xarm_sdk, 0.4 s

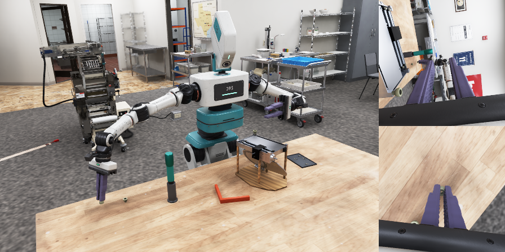R 362 -819 59, 13 -22 -97, -88 -47 -1, 8. L 453 18 313, 19 -98 0, 0 0 100, 29. Base. Camera 1533 -942 768, -85 41 -34, 45 89 -5
right.set_servo_cartesian([361.7, -819.3, 59.2, -179.6, -14.9, -61.8])
right.set_gripper_position(54)
left.set_servo_cartesian([453.2, 18.0, 312.9, 90.0, 0.2, 11.0])
left.set_gripper_position(194)
base.move(0.0, 0.0, 0.0)

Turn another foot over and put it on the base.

right.set_servo_cartesian([404.4, -761.7, 102.5, -174.1, -9.3, -59.3])
right.set_gripper_position(2)
left.set_servo_cartesian([479.7, 44.8, 333.9, 89.9, 0.1, 11.0])
base.move(-0.2, 0.0, 0.0)
